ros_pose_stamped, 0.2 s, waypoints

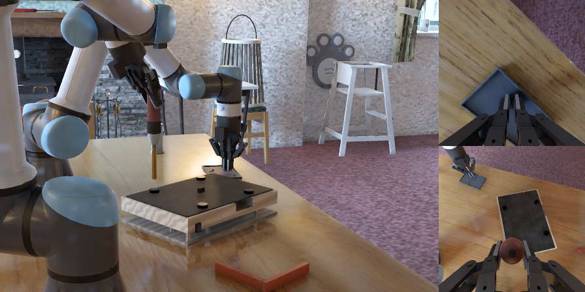R 279 39 296, 45 12 -88, 28 -96 1, 33. L 601 401 28, -1 -1 -100, 63 -77 0, 8. Camera -56 -1439 525, 32 92 -22, 95 -32 2
right_pose: {position: {x: 0.2789, y: 0.0392, z: 0.2962}, orientation: {x: -0.961, y: -0.139, z: -0.239, w: 0.029}}
right_gripper: {position: 0.0326}
left_pose: {position: {x: 0.6013, y: 0.4015, z: 0.0283}, orientation: {x: 0.942, y: 0.336, z: -0.006, w: 0.002}}
left_gripper: {position: 0.0076}

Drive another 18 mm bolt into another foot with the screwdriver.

right_pose: {position: {x: 0.2787, y: 0.0386, z: 0.2962}, orientation: {x: -0.961, y: -0.135, z: -0.240, w: 0.030}}
right_gripper: {position: 0.0228}
left_pose: {position: {x: 0.6013, y: 0.4015, z: 0.0283}, orientation: {x: 0.942, y: 0.336, z: -0.006, w: 0.003}}
left_gripper: {position: 0.0026}
